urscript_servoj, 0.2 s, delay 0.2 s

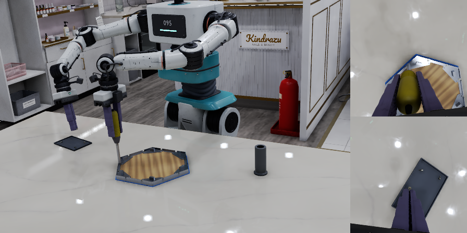R joints 76 50 -97 80 -82 60 -93, 524 -259 58, 5 29 -96, 87 45 18, 2. L joints 78 17 -78 61 76 -92 145, 576 120 142, 0 1 -100, -98 -20 0, 34. Torso joints 394. Base. Camera 1464 1359 721, -66 -68 -34, -70 71 -7
servoj([1.3223, 0.8672, -1.6870, 1.3912, -1.4263, 1.0538, -1.6234]) # right
rq_move(252) # right
servoj([1.3562, 0.2892, -1.3665, 1.0732, 1.3222, -1.6029, 2.5374]) # left
rq_move(188) # left
set_torso([0.394])
set_base([0.000, 0.000, 0.0000])

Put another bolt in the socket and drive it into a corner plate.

servoj([1.1151, 1.0962, -1.5473, 1.5046, -1.0748, 0.8934, -1.7636]) # right
rq_move(255) # right
servoj([1.3408, 0.2967, -1.3579, 1.0867, 1.3116, -1.5914, 2.6293]) # left
rq_move(207) # left
